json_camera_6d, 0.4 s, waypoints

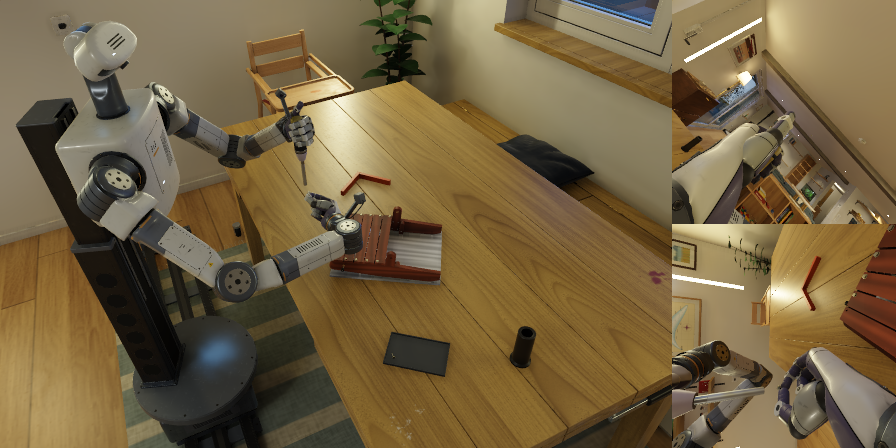R -87 -86 1461, -84 -49 24, 34 -11 94, 0, tips 18 41 106, 19 53 107, 7 45 62, -10 43 56, -22 42 51. L -131 -234 1290, -42 41 -81, -86 10 49, 0, tips 69 -93 80, 22 -49 86, 5 -41 80, -11 -41 78, -29 -44 74. Base. Camera 1037, -7 -77 -63
{"right": {"position": [-0.087, -0.086, 1.461], "rotation": [0.431, -0.865, -0.258, 0.336, -0.112, 0.935], "gripper": 0.000, "thumb": [0.018, 0.041, 0.106], "index": [0.019, 0.053, 0.107], "middle": [0.007, 0.045, 0.062], "ring": [-0.010, 0.043, 0.056], "little": [-0.022, 0.042, 0.051]}, "left": {"position": [-0.131, -0.234, 1.290], "rotation": [-0.283, -0.909, -0.307, -0.863, 0.102, 0.495], "gripper": 0.000, "thumb": [0.069, -0.093, 0.080], "index": [0.022, -0.049, 0.086], "middle": [0.005, -0.041, 0.080], "ring": [-0.011, -0.041, 0.078], "little": [-0.029, -0.044, 0.074]}, "base": [0.000, 0.000, 0.000]}

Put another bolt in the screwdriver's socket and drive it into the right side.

{"right": {"position": [-0.097, -0.097, 1.463], "rotation": [0.476, -0.840, -0.259, 0.281, -0.134, 0.950], "gripper": 0.000, "thumb": [0.021, 0.054, 0.097], "index": [0.022, 0.042, 0.100], "middle": [0.007, 0.045, 0.062], "ring": [-0.010, 0.043, 0.056], "little": [-0.022, 0.042, 0.050]}, "left": {"position": [-0.131, -0.235, 1.289], "rotation": [-0.286, -0.906, -0.311, -0.862, 0.102, 0.497], "gripper": 0.000, "thumb": [0.065, -0.095, 0.080], "index": [0.022, -0.047, 0.083], "middle": [0.005, -0.042, 0.074], "ring": [-0.011, -0.041, 0.074], "little": [-0.029, -0.044, 0.072]}, "base": [0.000, 0.000, 0.000]}
